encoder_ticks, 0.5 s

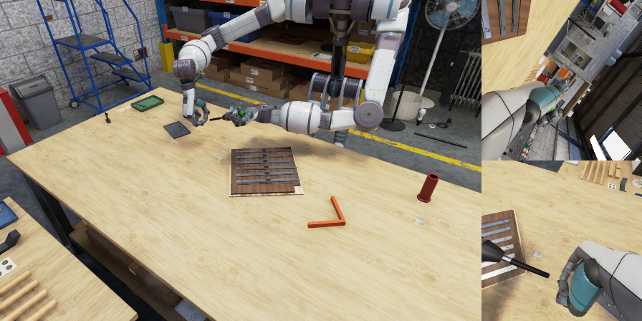R joints 34 64 -22 101 73 -82 39, 561 -442 131, -47 36 -81, 82 -17 -55, 0, tips 24 49 133, 28 65 135, 9 55 84. L joints 55 7 -84 90 -77 -67 -99, 632 -258 299, 43 -36 83, -89 -3 45, 0, tips 85 -117 98, 31 -58 98, 7 -52 91. Torso joints 523. Base. Camera 1591 313 844, -70 -39 -60, -47 88 -3
2430,2778,1796,3196,2878,1117,2497,0,24,49,133,28,65,135,9,55,84,2674,2124,1091,3073,1175,1289,917,0,85,-117,98,31,-58,98,7,-52,91,523,0,0,2048

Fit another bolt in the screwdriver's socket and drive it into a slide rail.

2444,2771,1788,3206,2874,1110,2512,0,25,52,132,28,63,135,9,55,84,2673,2124,1091,3074,1177,1289,917,0,83,-117,98,31,-58,95,7,-53,87,524,0,0,2048
